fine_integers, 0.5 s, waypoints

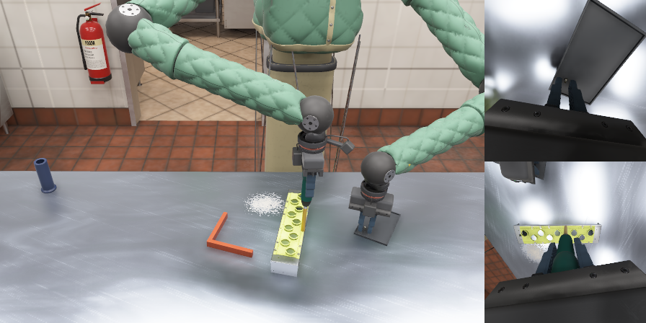R 729 -66 196, 0 2 -100, 100 -1 0, 34. L 682 116 16, 0 -1 -100, 32 95 -1, 15. Base. Camera 1618 -223 877, -83 -1 -56, -1 100 0
72879,-6584,19578,-22208,-22029,-266,3399,68249,11636,1613,-5055,-30984,89,1474,0,0,0

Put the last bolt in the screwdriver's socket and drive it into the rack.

72879,-6573,19190,-22200,-22019,-333,0,68590,11514,1393,-5078,-30981,95,0,-2,0,-1
